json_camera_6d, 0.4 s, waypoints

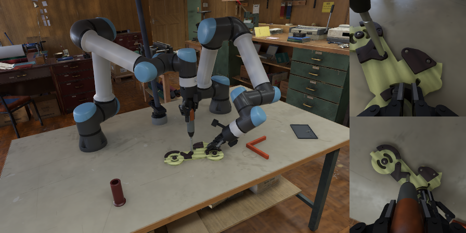R 70 -2 1081, 8 90 43, 59 -39 71, 35. L 180 141 1161, -61 52 60, 42 -42 80, 10. Camera 1445, -7 -90 -44
{"right": {"position": [0.070, -0.002, 1.081], "rotation": [-0.804, -0.198, 0.561, 0.590, -0.385, 0.709], "gripper": 0.035}, "left": {"position": [0.180, 0.141, 1.161], "rotation": [-0.672, -0.739, -0.039, 0.420, -0.424, 0.803], "gripper": 0.010}}

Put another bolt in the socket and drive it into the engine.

{"right": {"position": [0.071, 0.001, 1.082], "rotation": [-0.804, -0.199, 0.560, 0.590, -0.385, 0.710], "gripper": 0.001}, "left": {"position": [0.180, 0.145, 1.163], "rotation": [-0.679, -0.734, -0.035, 0.419, -0.426, 0.802], "gripper": 0.010}}
